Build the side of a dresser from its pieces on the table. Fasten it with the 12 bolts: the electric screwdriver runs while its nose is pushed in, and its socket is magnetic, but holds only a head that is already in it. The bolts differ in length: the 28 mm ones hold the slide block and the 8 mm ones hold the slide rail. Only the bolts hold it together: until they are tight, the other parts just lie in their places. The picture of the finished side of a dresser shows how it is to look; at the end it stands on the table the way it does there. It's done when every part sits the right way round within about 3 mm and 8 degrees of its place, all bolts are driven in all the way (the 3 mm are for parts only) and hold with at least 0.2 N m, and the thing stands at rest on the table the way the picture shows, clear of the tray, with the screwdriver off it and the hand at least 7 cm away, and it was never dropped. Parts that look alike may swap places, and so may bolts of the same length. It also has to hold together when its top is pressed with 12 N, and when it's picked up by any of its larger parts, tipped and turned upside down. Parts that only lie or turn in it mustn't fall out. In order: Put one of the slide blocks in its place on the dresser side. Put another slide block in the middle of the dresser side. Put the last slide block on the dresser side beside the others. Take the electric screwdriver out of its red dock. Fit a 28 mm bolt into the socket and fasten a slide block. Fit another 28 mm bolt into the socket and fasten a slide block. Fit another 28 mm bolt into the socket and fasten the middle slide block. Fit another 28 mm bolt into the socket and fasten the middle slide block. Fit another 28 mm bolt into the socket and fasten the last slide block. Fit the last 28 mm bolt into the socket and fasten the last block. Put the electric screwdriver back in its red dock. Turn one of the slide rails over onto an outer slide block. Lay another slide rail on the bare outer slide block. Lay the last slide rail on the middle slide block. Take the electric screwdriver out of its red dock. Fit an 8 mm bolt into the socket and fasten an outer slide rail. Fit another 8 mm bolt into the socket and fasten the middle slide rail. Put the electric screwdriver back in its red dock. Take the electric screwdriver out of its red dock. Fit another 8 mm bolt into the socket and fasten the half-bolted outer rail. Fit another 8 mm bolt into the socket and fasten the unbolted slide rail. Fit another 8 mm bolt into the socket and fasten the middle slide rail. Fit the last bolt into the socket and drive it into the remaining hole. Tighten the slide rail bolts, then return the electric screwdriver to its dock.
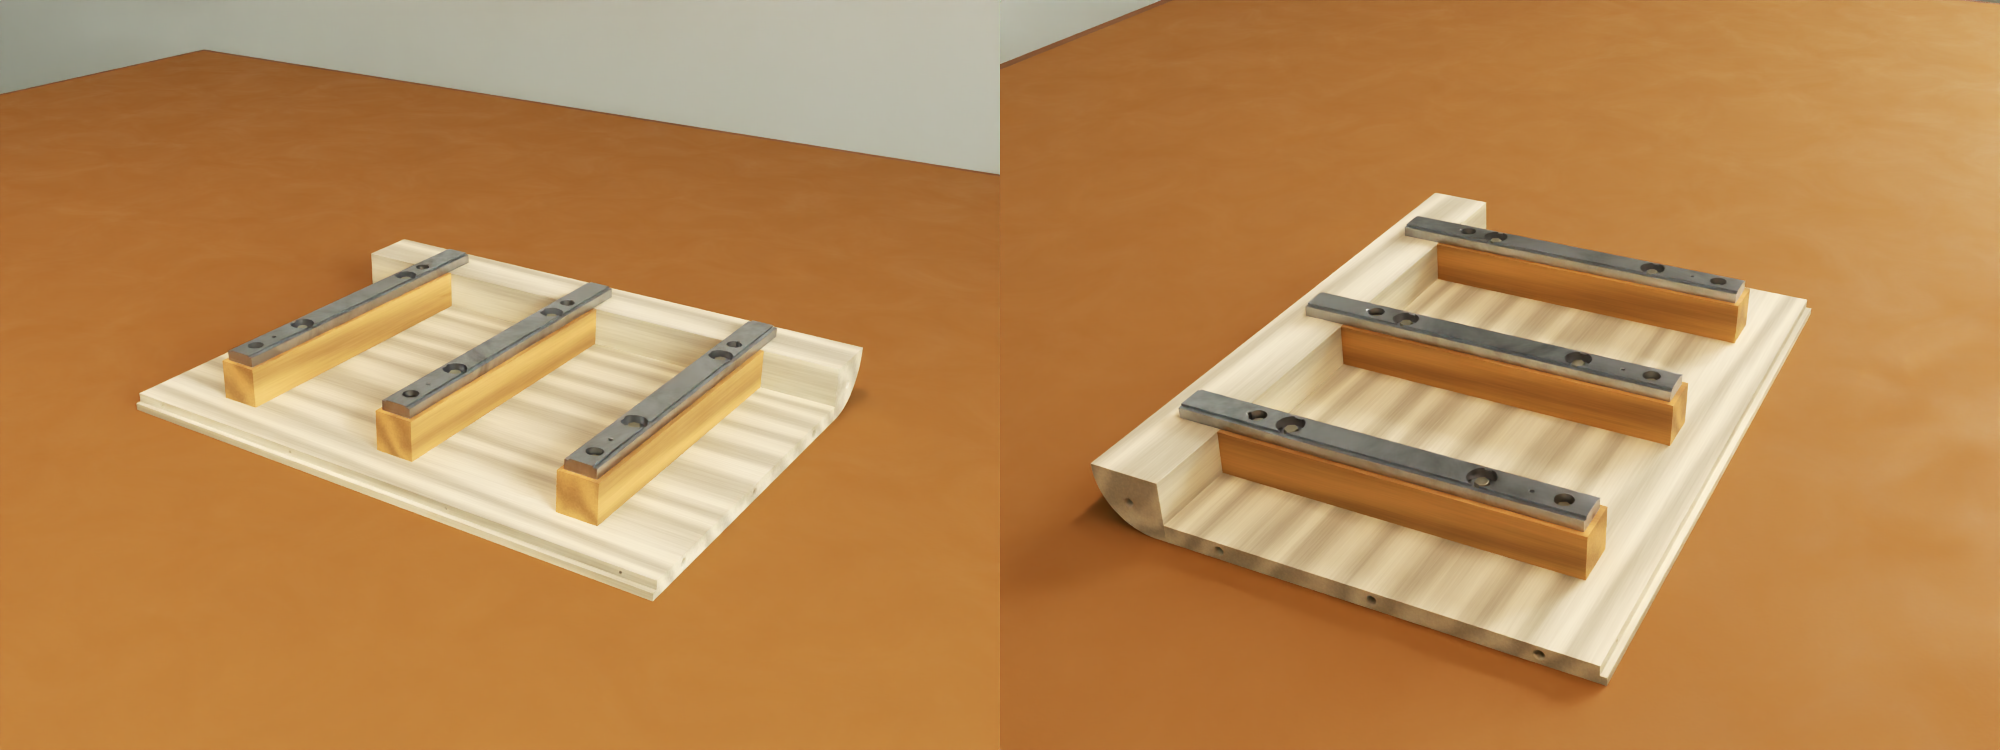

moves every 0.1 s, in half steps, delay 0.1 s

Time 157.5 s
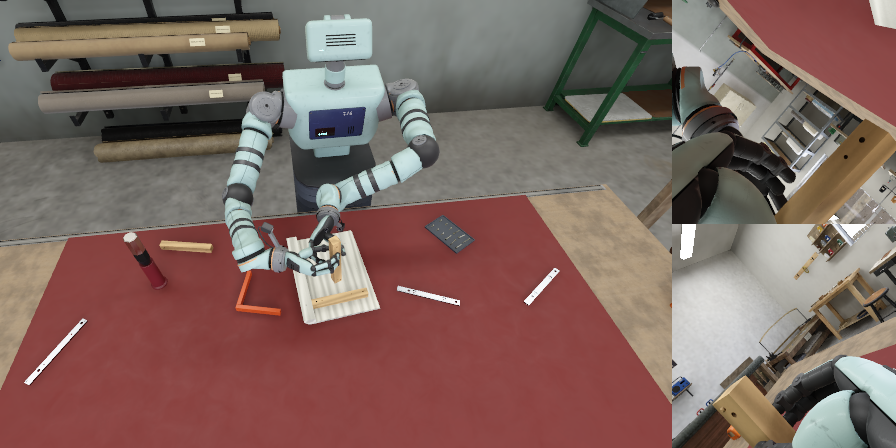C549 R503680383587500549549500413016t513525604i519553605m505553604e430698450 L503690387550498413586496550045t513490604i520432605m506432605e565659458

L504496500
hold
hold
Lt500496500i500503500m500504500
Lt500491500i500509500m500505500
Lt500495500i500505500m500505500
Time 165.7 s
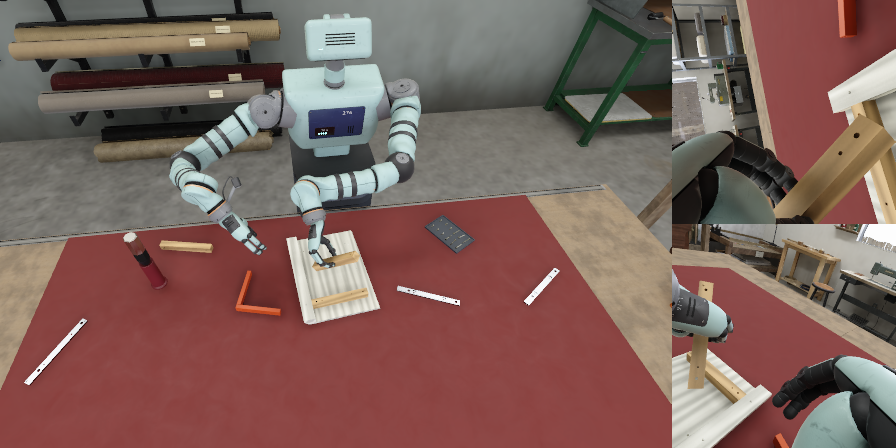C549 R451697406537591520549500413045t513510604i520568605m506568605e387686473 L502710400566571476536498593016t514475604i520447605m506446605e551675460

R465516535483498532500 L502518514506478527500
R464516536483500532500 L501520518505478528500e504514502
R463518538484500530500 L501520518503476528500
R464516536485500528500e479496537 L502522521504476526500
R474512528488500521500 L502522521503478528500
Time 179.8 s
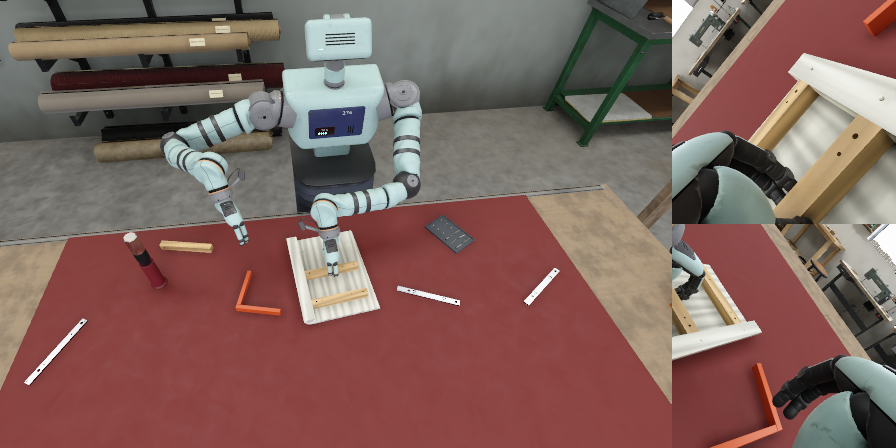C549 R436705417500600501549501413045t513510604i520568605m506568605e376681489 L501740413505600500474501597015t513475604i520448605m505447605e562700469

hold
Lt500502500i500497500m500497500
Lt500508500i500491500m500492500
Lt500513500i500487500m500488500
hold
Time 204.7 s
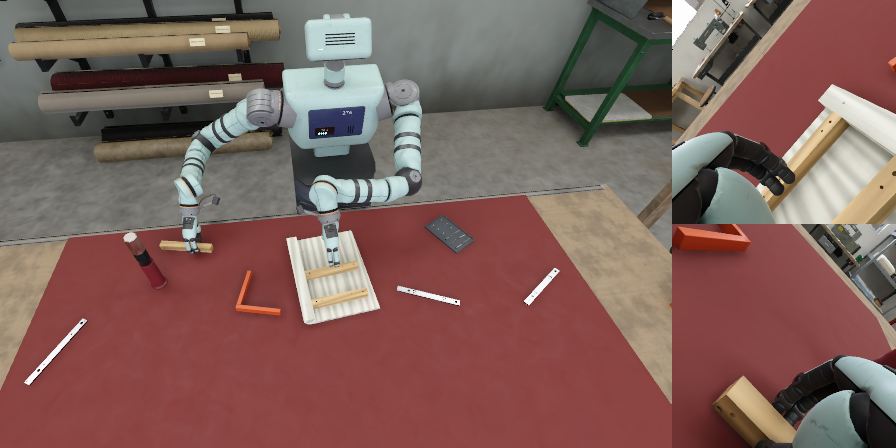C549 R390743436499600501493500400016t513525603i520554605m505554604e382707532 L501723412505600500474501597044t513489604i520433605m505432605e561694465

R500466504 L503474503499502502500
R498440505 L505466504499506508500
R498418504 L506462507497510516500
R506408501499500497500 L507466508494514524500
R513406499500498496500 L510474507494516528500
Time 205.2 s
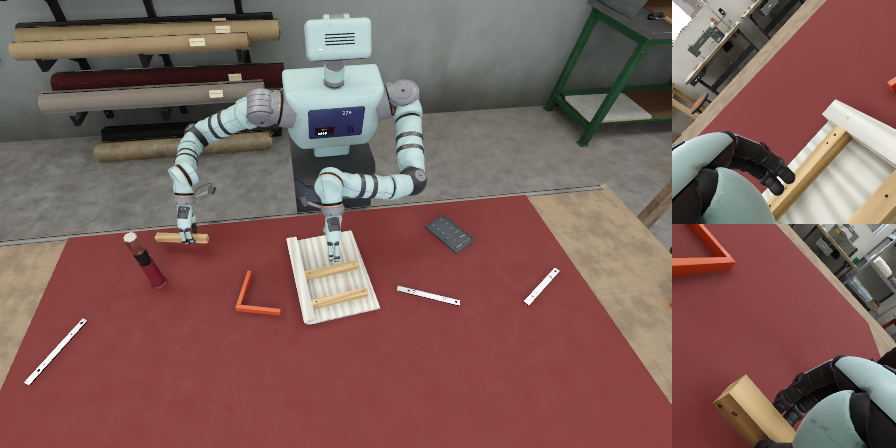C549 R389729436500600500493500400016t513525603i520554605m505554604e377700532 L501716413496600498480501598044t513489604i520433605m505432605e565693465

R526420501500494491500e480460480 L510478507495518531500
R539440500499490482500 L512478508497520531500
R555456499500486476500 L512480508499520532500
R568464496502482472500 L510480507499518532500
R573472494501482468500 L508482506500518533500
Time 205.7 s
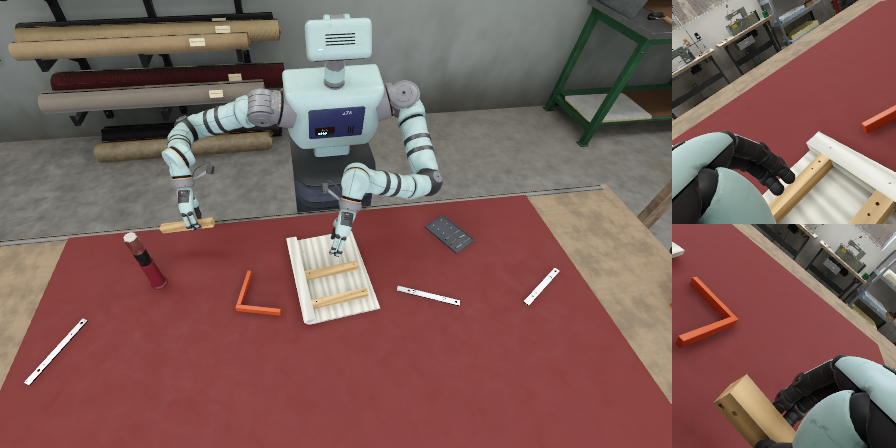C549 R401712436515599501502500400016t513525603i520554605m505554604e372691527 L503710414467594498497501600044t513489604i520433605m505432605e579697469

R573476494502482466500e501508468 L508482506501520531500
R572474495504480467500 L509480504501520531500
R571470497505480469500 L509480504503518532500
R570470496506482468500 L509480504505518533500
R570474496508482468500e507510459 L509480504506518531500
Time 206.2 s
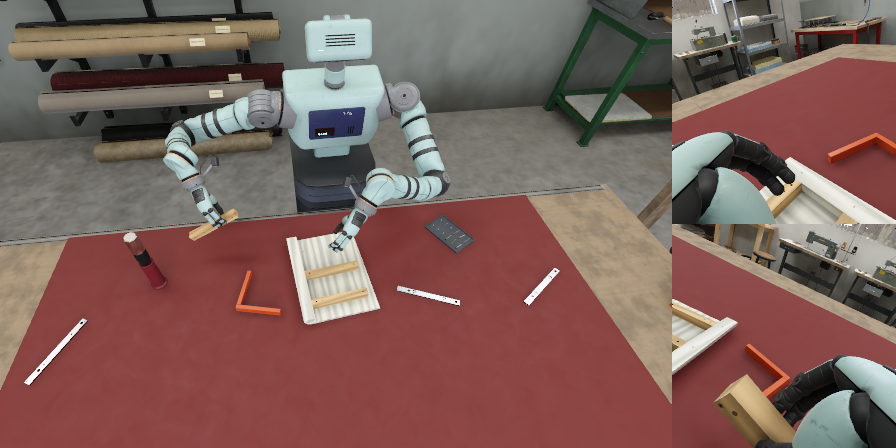C549 R423705434545589511522501402016t513526603i520554605m505554604e372690517 L504704416439579510517501599044t513489604i520433605m505432605e588704476

R570474496508482468500 L508480506506518531500
R571472497508482468500 L507482508508518532500
R572472495510480469500 L506484505510520531500
R573472494512480468500 L507482503511520529500
R573474494514482469500 L509482504511518529500
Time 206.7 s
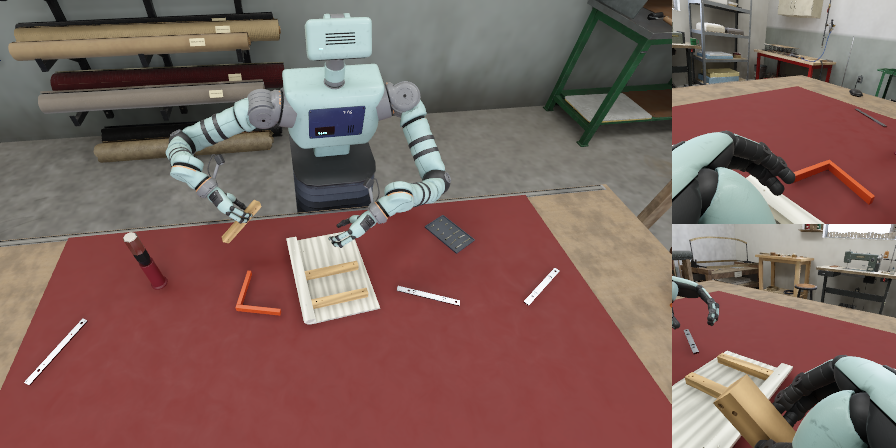C549 R441698433563573526538501407016t513526603i520554605m505554604e374691507 L506700417424560526533500594044t513489604i520433605m505432605e589707479

R574476496513482471500e525526443 L507482503511518529500
R576474497513482471500 L506482505513518530500
R577474495515482472500 L506482507515518529500
R577474491517482472500 L506482507515518529500
R577474491517482472500 L505480504514518528500
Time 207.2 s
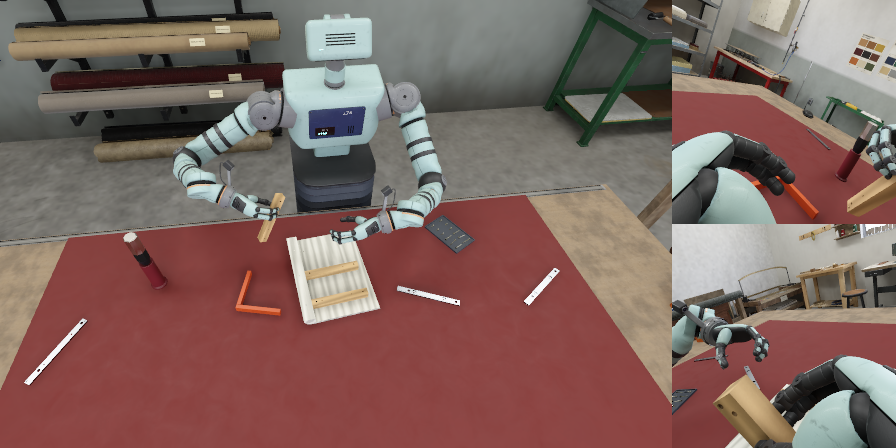C549 R462691431573549547554501416016t513526603i520554605m505554604e380696491 L507695418418533546549499587044t513489604i520433605m505432605e586709480

R578476493519482473500 L505480504516518527500
R579476496519482473500m500491497 L504482506517518525500
R579476494520484476500 L501484507515516520500
R579478494521484477500 L502486505512514517500
R576478497521484477500 L503490503508508510500
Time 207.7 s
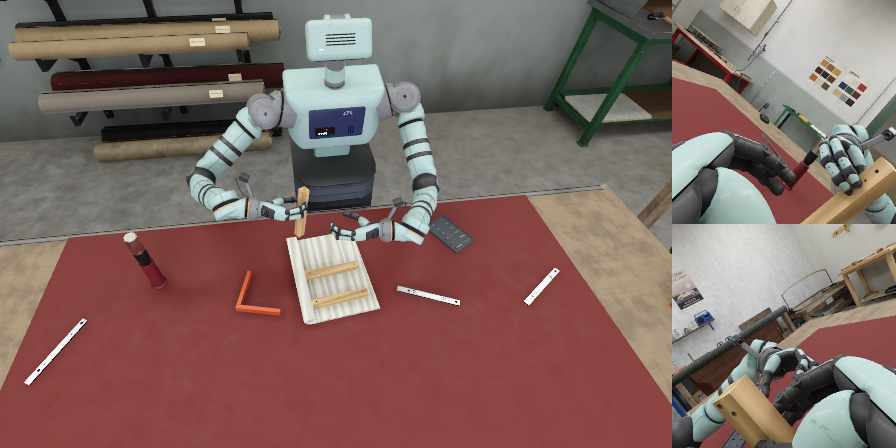C549 R482684429572521566568501427016t513525603i520554605m506554605e394703475 L508690419422506562562500578044t513489604i520433605m505432605e581709478

R571478499520484480500 L503494503505504504500
R555482501516488485500
R537488501509492491500t502517494
R519492502504496495500
hold
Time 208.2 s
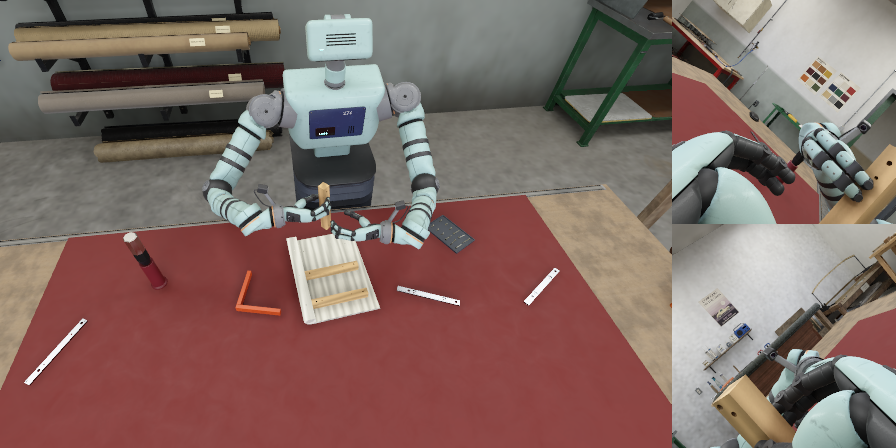C549 R496679429564501577577500436016t513525603i520554605m506554605e408707466 L508689419424502565565499576044t513489604i520433605m505432605e579709477

R501496503500502500500
hold
R501498503
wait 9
Rm499491496
hold
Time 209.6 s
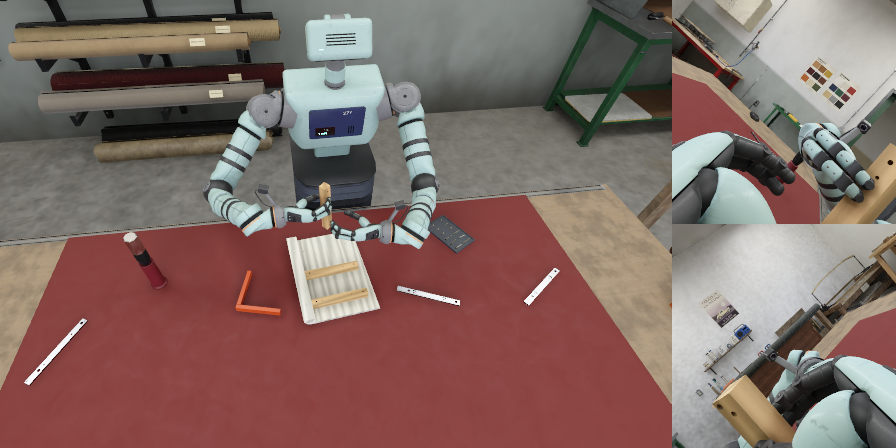C549 R496679429565500576576500435016t514525603i520554605m506554605e409707466 L508689419424502565565499576044t513489604i520433605m505432605e579709477

hold
hold
hold
L498496505
L496496509
L492496514502498501500
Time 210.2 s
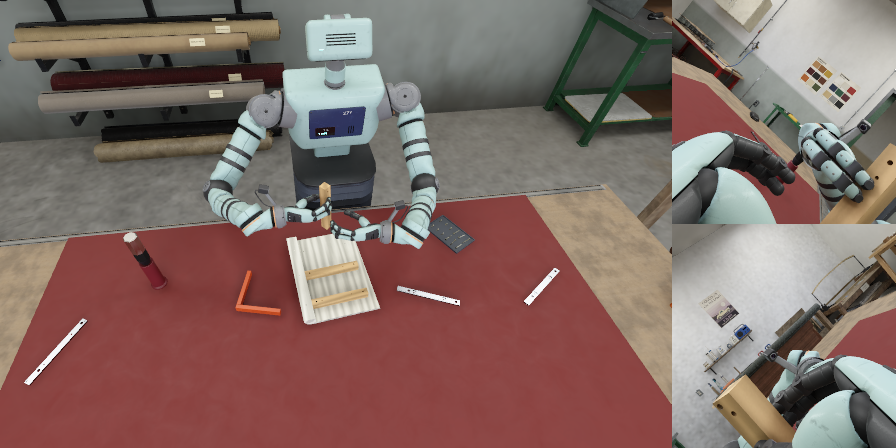C549 R496679429565500576576500435016t514525603i520554605m506554604e409707466 L508689420424502565565499576044t513489604i520433605m505432605e579709477

L484496521503498499500
L480498526503498499500
L479498528504498500500
L479496528504500500500
L480496526503500497500
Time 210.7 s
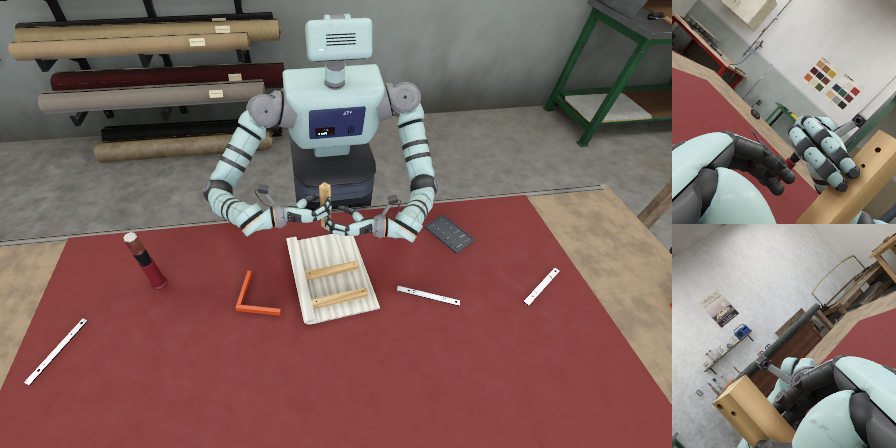C549 R496679429565500576576500435016t514525603i520554605m506554604e409707466 L503689425423500563563497577044t513489604i520433605m505432605e580712480

L484496521503498499500
L489496515
L493496510
L498496505
hold
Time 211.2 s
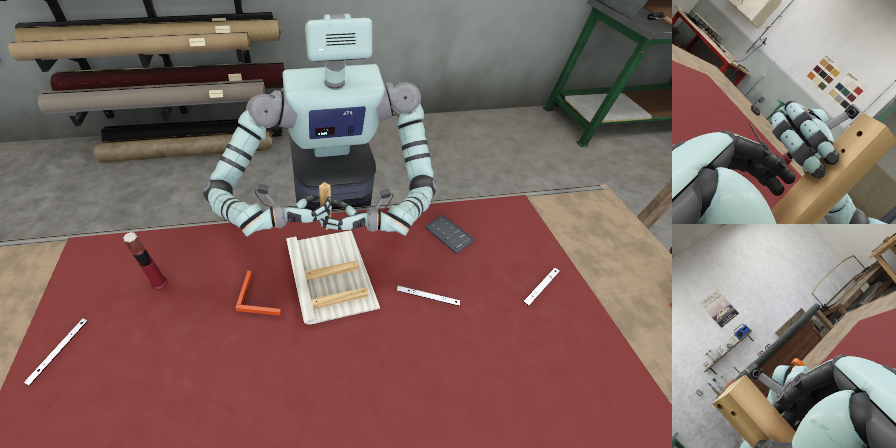C549 R496679429565500576576500435016t514525603i520554605m506554604e409707466 L499689429422500563563495578044t513489604i520433605m505432605e580714482

Lt500497500i500503500m500502500
Lt500495500i500505500m500508500
L501496503501500498500m500510500
Lt500496500i500504500m500505500
Lt500496500i500504500m500504500
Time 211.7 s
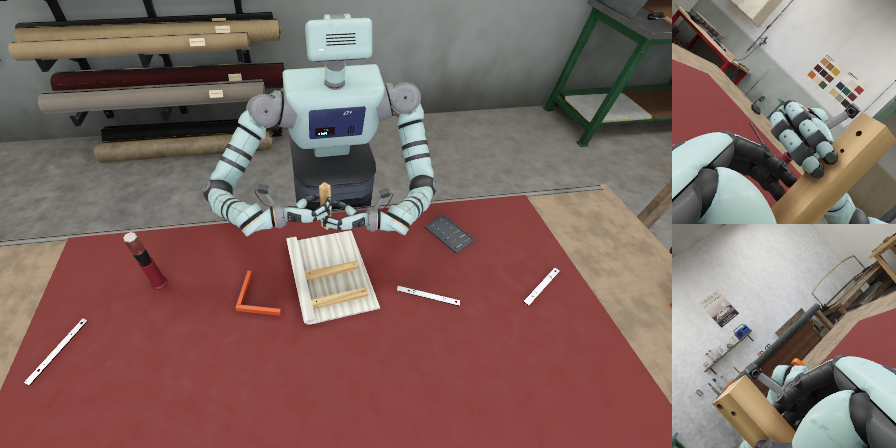C549 R496679429565500576576500435016t514525603i520554605m506554604e409707466 L499689429422500563563494578034t513485604i520437605m505440605e580714482

Li500504500
Lt500497500i500504500
Lt500497500
Lt500499500i500500501m500501500
Lt500492499i500503500m500505499
Lt501483496i499508498m500508497
Lt502479494i499511497m500509497
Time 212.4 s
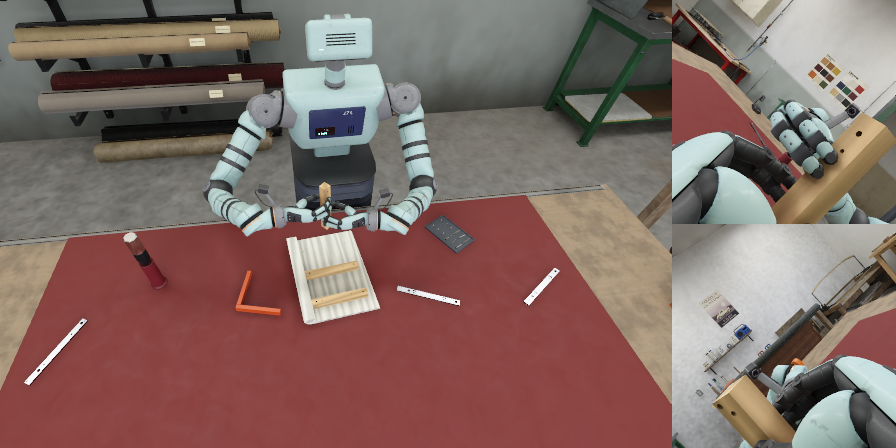C549 R496679429565500576576500435016t514525603i520554605m506554604e409707466 L499689429422500563563494578024t513479604i520442606m505444605e580714482

Lt500504501i500499500m500499501
Lt500496500i500502500m500503500
Rt501517494 Lt501487496i499507498m499508497
Lt502478492i499510497m499511495
hold
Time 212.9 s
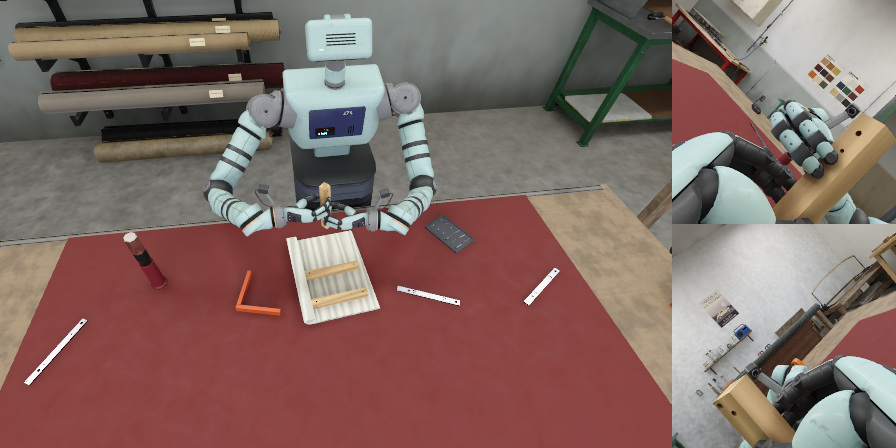C549 R496679429565500576576500435016t514525603i520554605m506554604e409707466 L499689429422500563563494578017t513476604i520446605m505446605e580714482

Lt502478492i499511497m500511496
Lt502479492
hold
hold
hold
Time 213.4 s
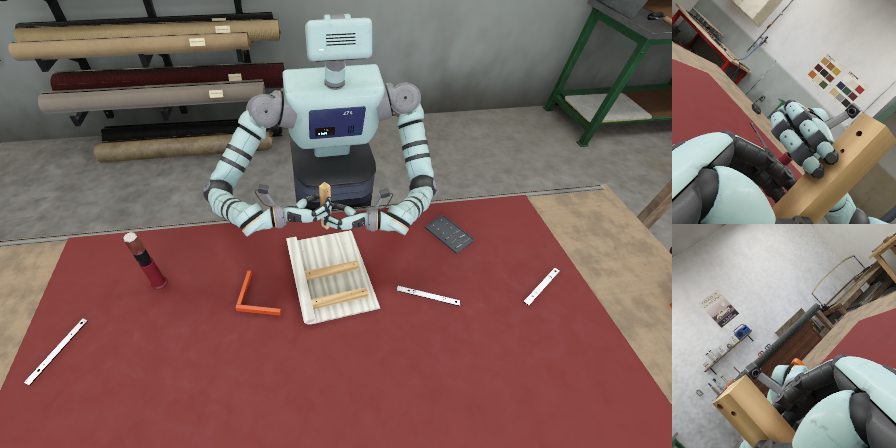C549 R496679429565500576576500435016t514525603i520554605m506554604e409707466 L499689429422500563562494578016t513475604i520446605m505446605e580714482

hold
hold
Lm499512495
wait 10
Lt503478492
hold
hold
hold
hold
Rt501509498i499495499m499495498
Rt501500500i500499500m500499500
Rt500499500i500501500m500501500
Rt500499500i500502500m500502500
Rt500499500i500503500m500502500
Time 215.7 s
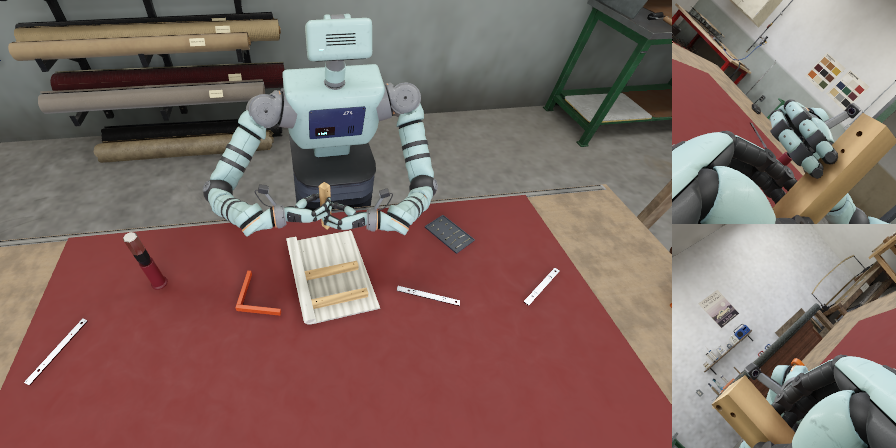C549 R496679429565500576576500435019t514523604i520554605m506554605e409707466 L499689429422500563563494578016t513475604i520447605m505447605e580714482

Rt500498500i500503500m500503500
Rt500491500i500508500m500509500
Rt499489500i500511500m500511500
hold
Rm500505500
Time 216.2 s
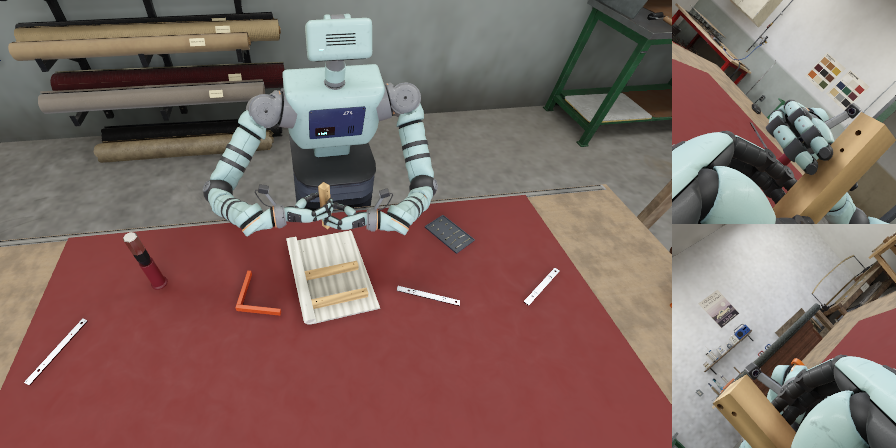C549 R496679429565500576576500435034t513516604i520563605m506563605e409707466 L499689429422500563563494578016t514475604i520446605m505447605e580714482

Rt500497500
hold
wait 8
Lt502478492
R495496496
R489498486
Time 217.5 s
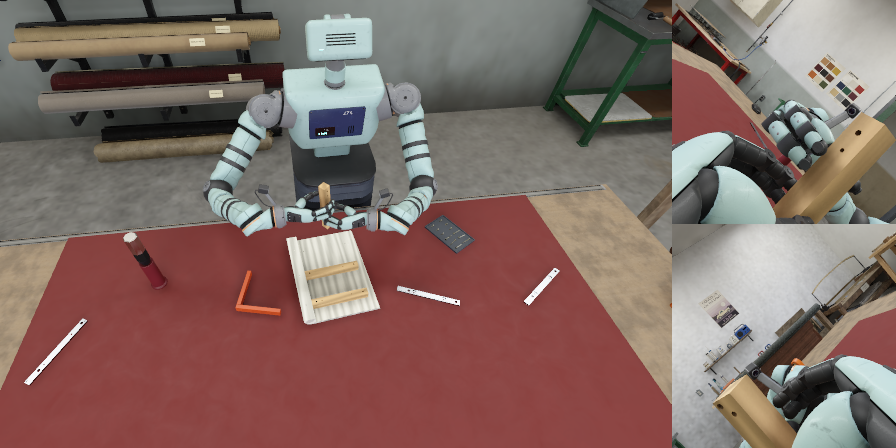C549 R496679429565500576576500435045t513510604i520568605m506568605e409707466 L499689429422500563563494578016t514475604i520446605m505447605e580714482

R477498472e510498492
R465498460e520502489 Lt502478491
R459500460497500501500
R457502463494502504500e507488485 L501498503498500499500
R459504475488504512500e502492490 L502502505494496495500
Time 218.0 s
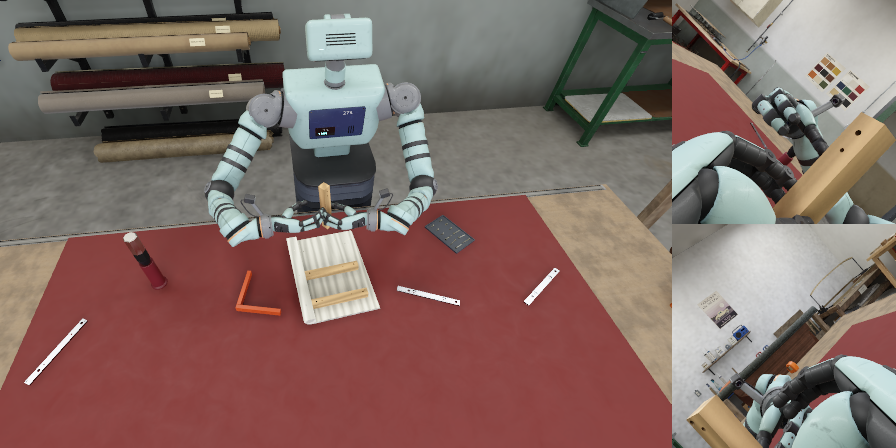C549 R486680418565503576576500435045t513510604i520568605m506568605e411706463 L499689429422501563562494578015t514475604i520446605m505447605e580714482

R459508488481506518500 L501506507490492489500
R461510500477506522500 L500512509486488483500
R461510504474506523500 L500516511484484477500
R462510507473508525500 L500520511483482475500
R462512507473508525500 L498522510482484472500
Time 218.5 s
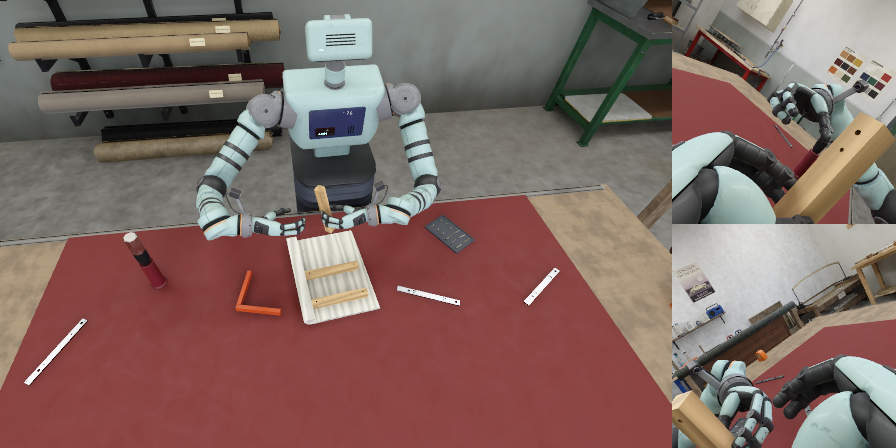C549 R476684416567528569572501430045t513510604i520568605m506568605e405703464 L499693430417519553553495585015t514475604i520446605m505447605e584715484

R462512507473508525500 L500522511484484473500
R464512508475506526500 L501522512484482473500e516498507
R464512508477506527500 L501522513485482471500
R462512507474508528500e477488518 L501522513487482470500t501479492
R461514504474508528500 L499522513487482470500
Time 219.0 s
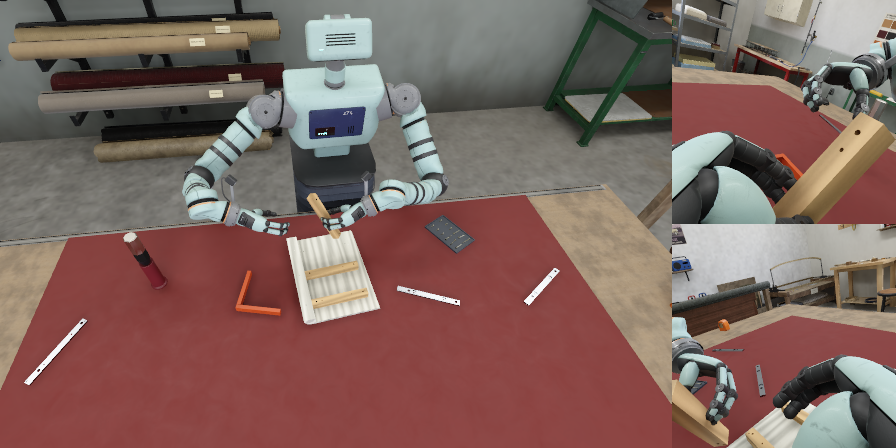C549 R465690417560559554566501425045t513510604i520568605m506568605e395698470 L498701432419548534537496593015t514475604i520446605m505447605e590714486

R462516502476508529500 L497522512488484468500
R463516503478508530500 L495522511490484469500
R463516503478508530500e473482521 L496524509492482470500
R465514504479506528500 L496524509492482468500
R463512505479506528500 L495524511492482468500
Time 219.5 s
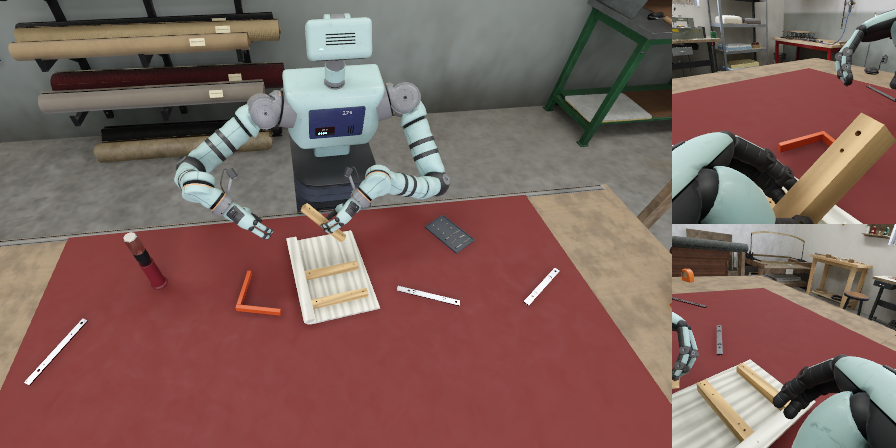C549 R453696417544583533560501420045t513510604i520568605m506568605e388694476 L497710434433572515519498598015t513475604i520446605m505447605e591711484

R463512505478508530500 L497522512494482469500
R464514506480508530500 L497520512495482467500
R466514507480508530500 L496522509498482466500
R464514506480508530500 L496526509500482467500e457496478
R468514508482508531500 L493528510500482467500
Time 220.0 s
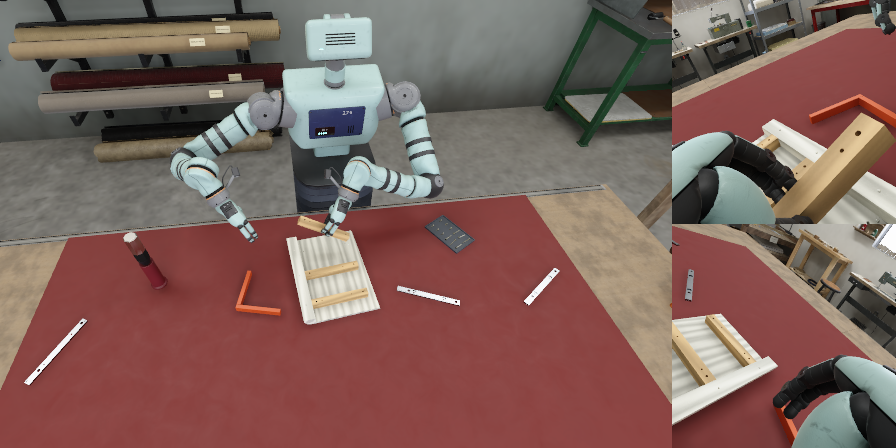C549 R441701417518598511553500415045t513510604i520568605m506568605e381691485 L497718436459591501499499600015t513475604i520446605m505447605e581709478

R472514509482506529500 L493528510500482467500
R479510508486504522500 L495526511501482468500
R486506507492504514500 L496526509503482469500e448490483
R494502504497502507500 L495526506503482469500e453478477
L496526505504482471500e458470477
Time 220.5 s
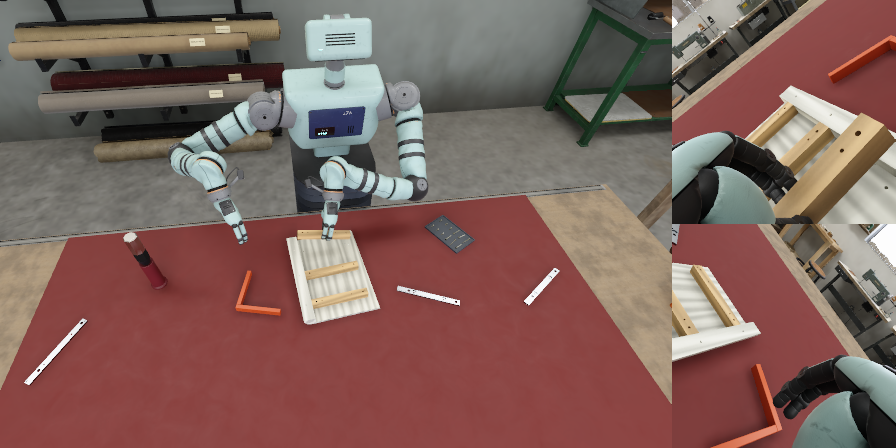C549 R435705418500600500549500413045t513510604i520568605m506568605e379690489 L496726437485599497484500599015t513474604i520446605m505447605e570708474

L498518505504486477500e467472481
R501496503 L500510504503492484500e478478486
L503504503501496492500
hold
hold
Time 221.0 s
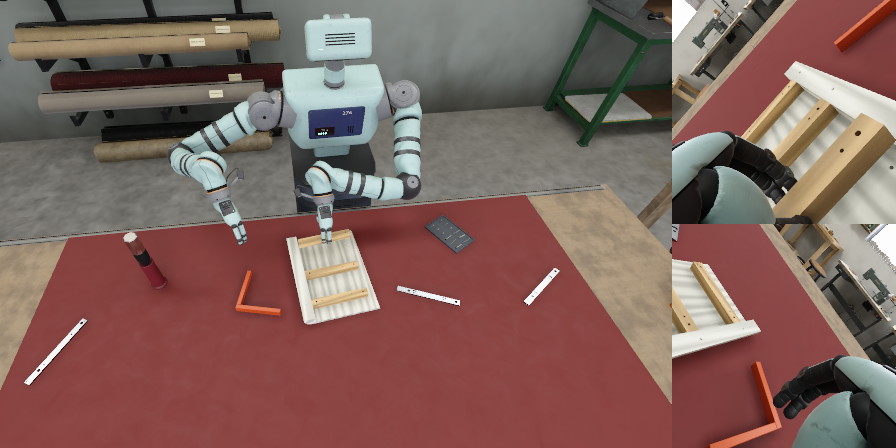C549 R435705418500600500549500413045t513510604i520568605m506568605e379690489 L496731438501600499475501597015t513474604i520446605m505447605e563702470

hold
hold
hold
hold
hold
L501496503
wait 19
L501500503
L501506503
L503512503
L505518502498502499500
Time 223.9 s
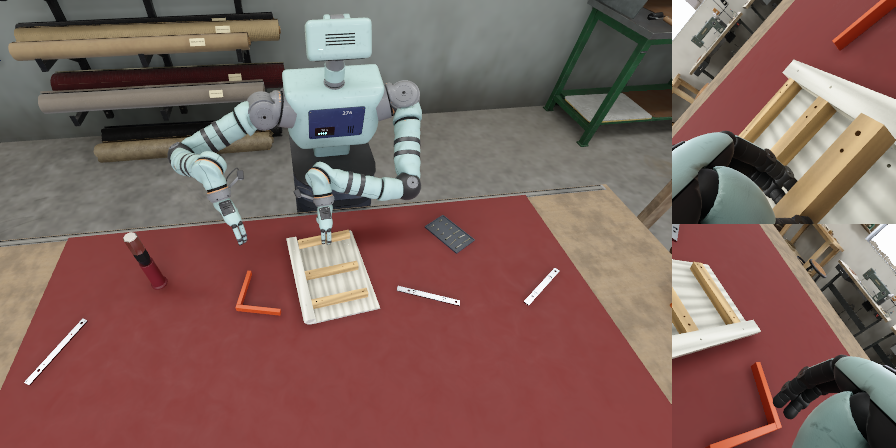C549 R435705418500600500549500413045t513510604i520568605m506568605e379690489 L495732438501600499475501597015t513474604i520446605m505447605e563703470

L505522502
L504524502
L503518503497500501500
L503510503
hold
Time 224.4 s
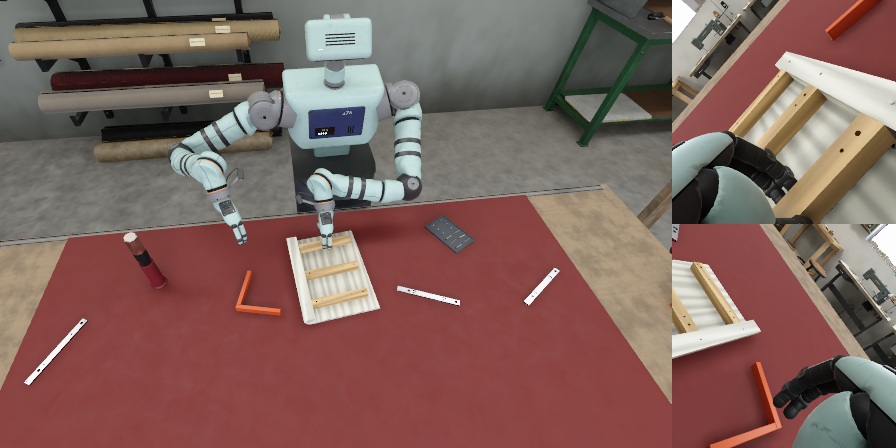C549 R435705418500600500549500413045t513510604i520568605m506568605e379690489 L496739438501600497476503597015t513474604i520446605m505447605e564705472

L501498503
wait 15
Lt502478492
hold
hold
Lt502478491m500512494
hold
hold
Li498510497
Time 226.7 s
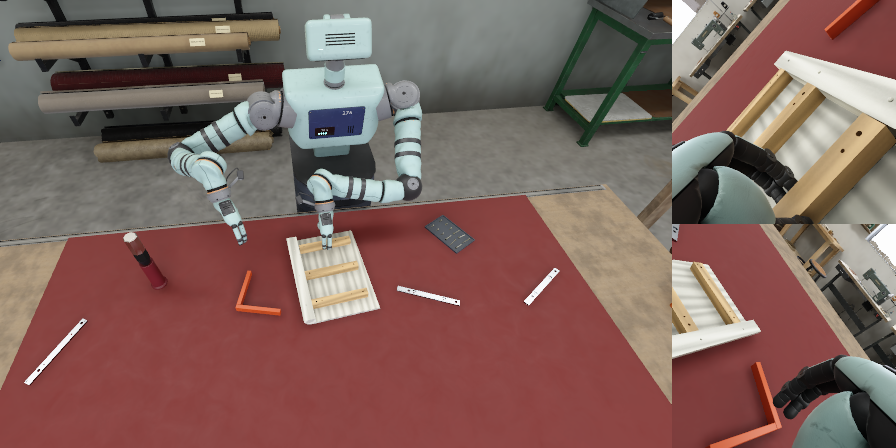C549 R435705418500600500549500413045t513510604i520568605m506568605e379690489 L496739438501600497475503597015t513475604i520446605m506447605e564705472

Lm498511495
hold
hold
Lm500512495
hold
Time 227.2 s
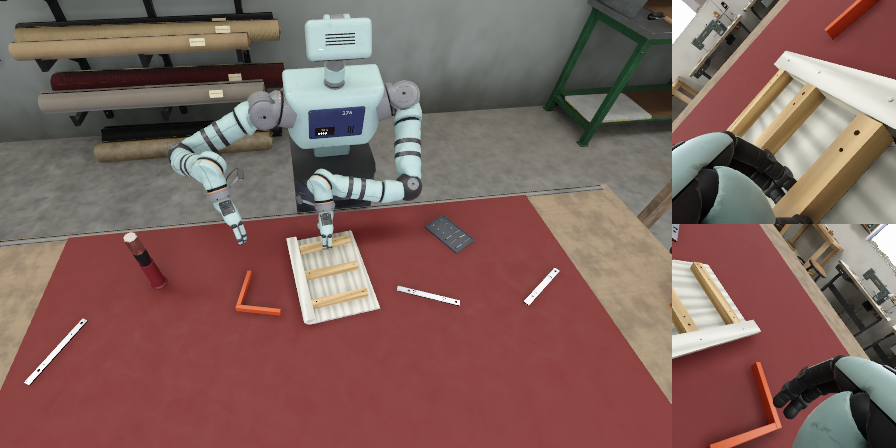C549 R435705418500600500549500413045t513510604i520568605m506568605e379690489 L496739438501600497475503597015t513474604i519446605m505447605e564705472

L501500503
L500502504500502500500
L500502504
L498502504
L497502501t502478492i499513496m498513495
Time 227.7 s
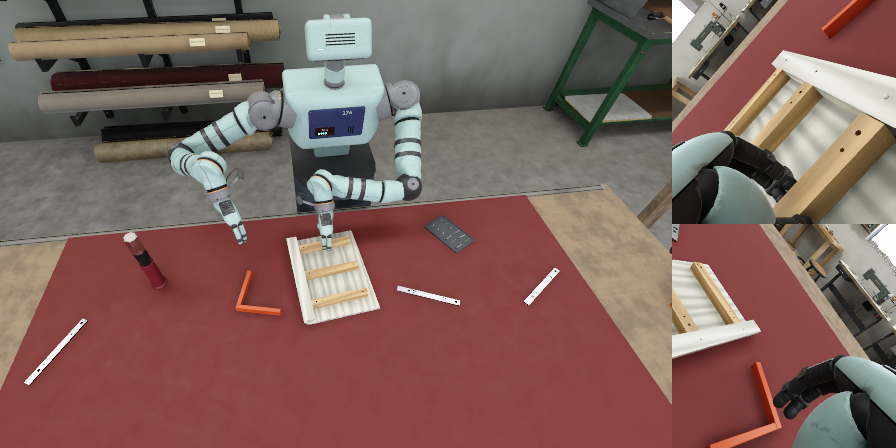C549 R435705418500600500549500413045t513510604i520568605m506568605e379690489 L496740438501600498476503597015t513474604i519446605m507446605e564705472

L497502501
hold
L500500500
L501500498
L501500498
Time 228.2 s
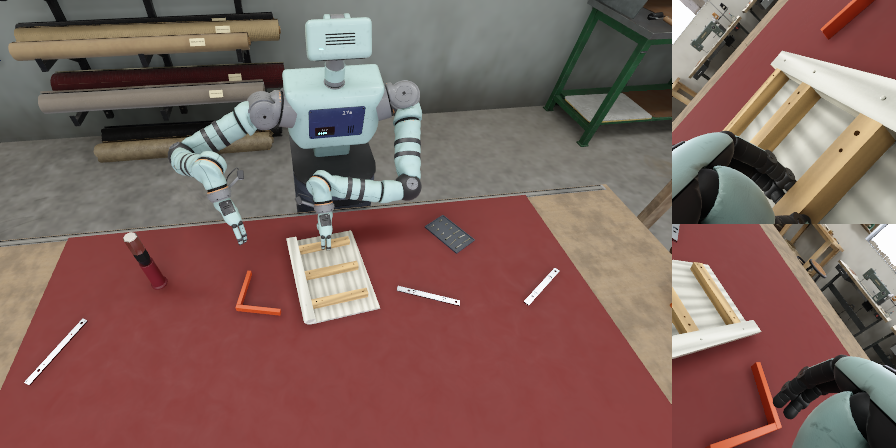C549 R435705418500600500549500413045t513510604i520568605m506568605e379690489 L495740438501600497476503597010t513472603i520449605m505448605e564705472

L503500499t503479492
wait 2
L500500500
L501500503
L500500504
Lt503479491
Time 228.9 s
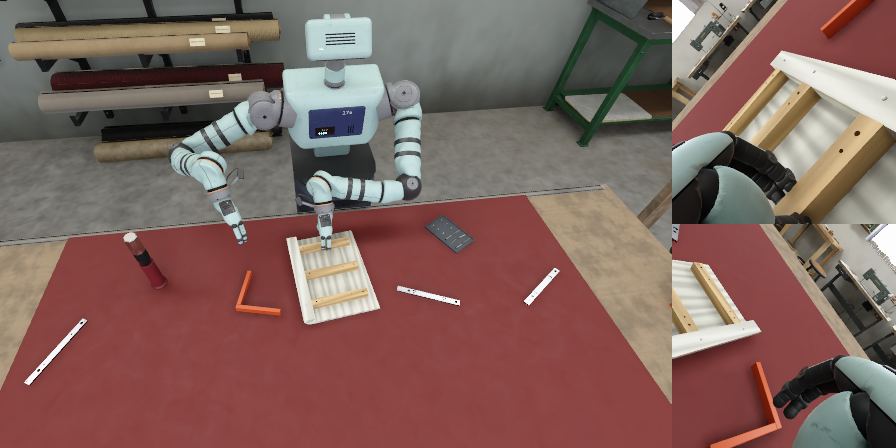C549 R435705418500600500549500413045t513510604i520568605m506568605e379690489 L495740437501600497476503597010t513472604i520450605m505449605e564705472

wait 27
Li498510496
hold
hold
hold
hold
hold
hold
hold
hold
hold
hold
hold
hold
hold
Lm500511494
hold
hold
L501500503m499511495
hold
hold
hold
hold
Lt503479492
hold
hold
Li498510497
Lt503483494i499508498m499509496
Lt501493498i500503499m500504499
Lt500501500i500500499m500499500
Lt500501500i500499500
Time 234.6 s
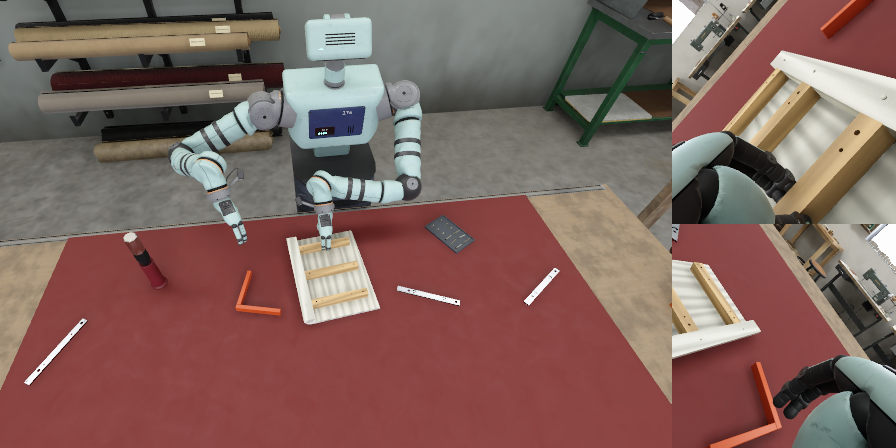C549 R435705418500600500549500413045t513510604i520568605m506568605e379690489 L495740438501600497476503597011t513472604i519449605m506448605e564705472

Lt500501500i500498500m500497500
Lt500502500i500498500m500497500
Li500497500m500497500
Lt500502500i500498500
Lm500498500
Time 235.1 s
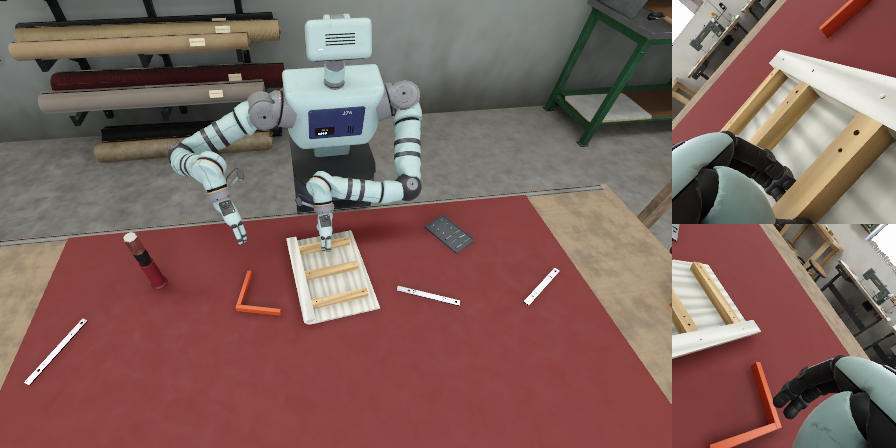C549 R435705418500600500549500413045t513510604i520568605m506568605e379690489 L495741438501600498476503597018t513476604i519445605m506445605e564705472

Lt500508500i500493500m500493500
Lt500513500i500488500m499488500
Li500489500
hold
Li500497500
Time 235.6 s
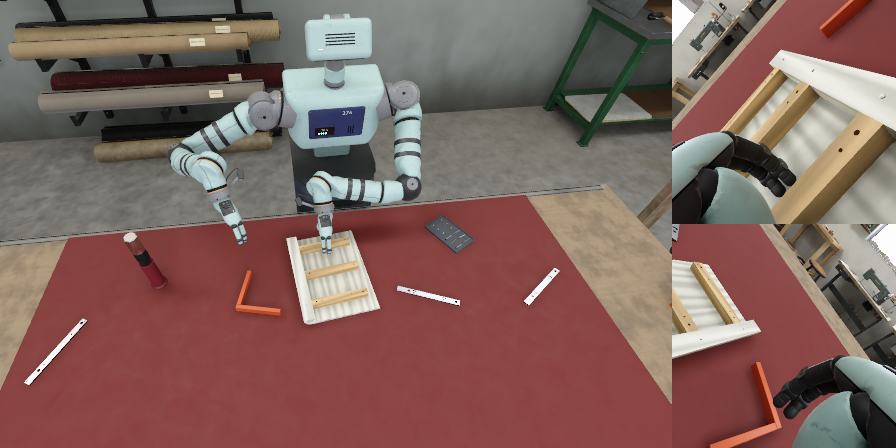C549 R435705418500600500549500413045t513510604i520568605m506568605e379690489 L495741438501600498476503597041t513488604i520434605m506433605e564705472

hold
hold
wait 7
L500488504
L500478504
L500460504e496486489
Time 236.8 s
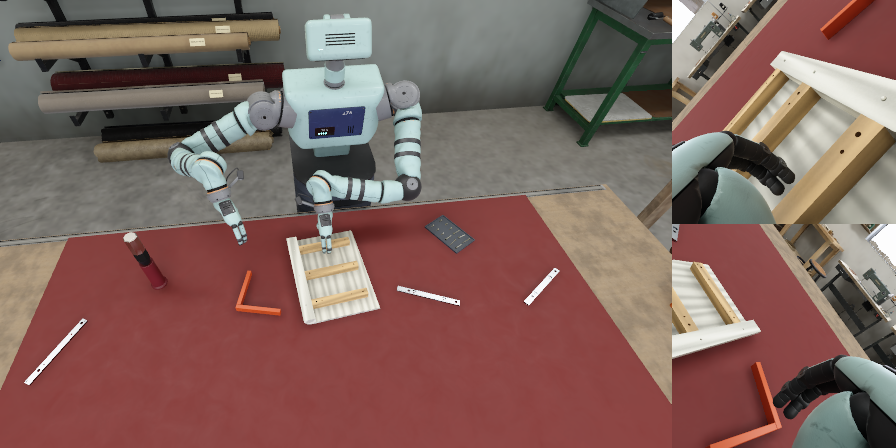C549 R435705418500600500549500413045t513510604i520568605m506568605e379690489 L495740438501600498476503597044t513489604i520432605m505432605e564705472

L501446503
L502440501e498458475
L501440503e501432463
L501452503e502436470
L501468503
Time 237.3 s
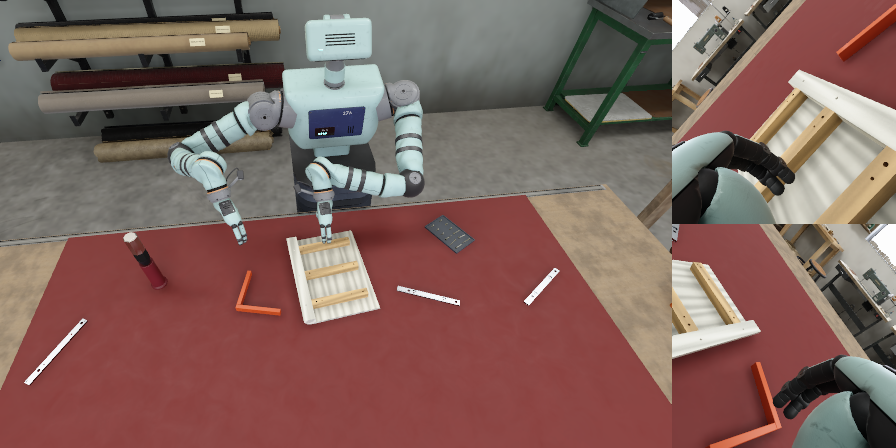C549 R435705418500600500549500413045t513510604i520568605m506568605e379690489 L495726438501600497476503597045t513489604i520432605m505432605e564696467

L503482503e500480491
hold
hold
hold
hold
hold
